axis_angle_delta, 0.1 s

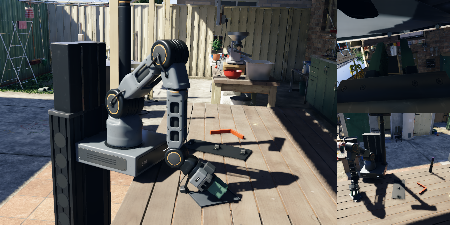R 489 -56 39, 83 16 -54, -20 98 -1, 24. Base. Camera 817 -1078 571, -45 86 -25, 88 47 3

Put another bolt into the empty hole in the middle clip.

position: 0.1 -0.1 -0.3; rotation: 0.04 0.06 -1.00 7.5; gripper: 2.0
base: 0.0 0.0 0.0
